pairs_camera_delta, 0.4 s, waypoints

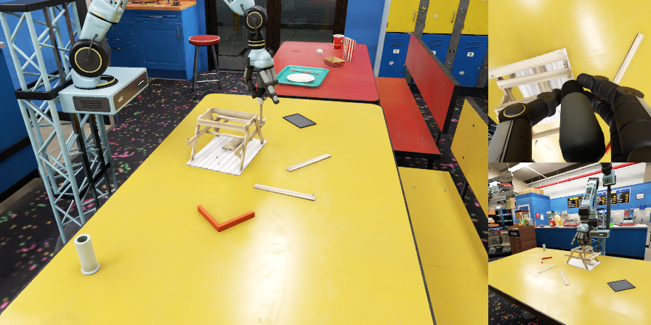R 57 -269 1471, 6 88 47, 75 27 -60, 24, tips 0 -21 175, 30 19 177, 0 27 178, -30 107 171. Base. Camera 729, -1 -87 -49

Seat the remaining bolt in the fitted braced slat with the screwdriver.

position x=-2 y=-3 z=+1 rotation rx=+0.1 ry=+10.6 rz=+6.1 grip=-14 thumb thumb_x=+0 thumb_y=+25 thumb_z=-12 index index_x=+0 index_y=-19 index_z=-8 middle middle_x=+0 middle_y=-21 middle_z=-7 ring ring_x=+0 ring_y=+0 ring_z=+0 | base forward=+0 left=+0 turn_left=+0.0
